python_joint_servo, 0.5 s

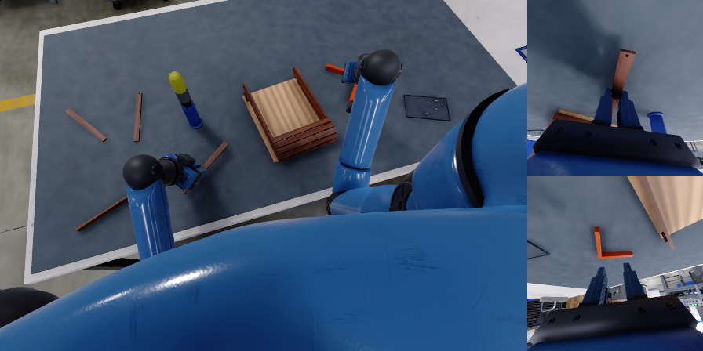R joints 25 10 125 0 -95 0, 524 -424 144, 58 -28 -77, 43 90 -1, 30. L joints -10 -10 131 18 -100 -38, 405 90 42, 29 -36 -89, 81 59 3, 15. Torso joints 565. Base. Camera 84 -16 705, 35 -10 -93, -28 -96 0
right.servo_j([0.440, 0.166, 2.190, -0.002, -1.654, -0.003])
right.gripper.move(0.030)
left.servo_j([-0.175, -0.172, 2.295, 0.312, -1.742, -0.658])
left.gripper.move(0.015)
torso.move(0.565)
base.move(0.000, 0.000, 0.000)

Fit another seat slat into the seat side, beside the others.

left.servo_j([-0.355, -0.004, 2.211, 0.419, -1.726, -0.591])
left.gripper.move(0.008)
